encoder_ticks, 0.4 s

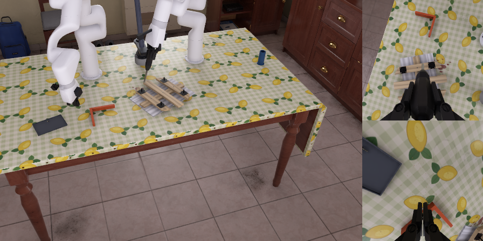R joints 14 10 -33 129 8 58 103, 433 -448 851, -24 11 -96, -76 60 26, 2. L joints 40 -12 6 129 12 44 -36, 381 -35 1035, 14 -33 -93, -96 -27 -5, 31. Camera 1942 -414 1961, -72 25 -65, 31 95 3
2211,2164,1668,3517,2145,2708,3218,2,2507,1909,2111,3513,2185,2549,1639,31

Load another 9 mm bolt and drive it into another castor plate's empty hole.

2207,2139,1718,3519,2242,2755,3043,0,2500,2096,2105,3261,2185,2630,1633,0
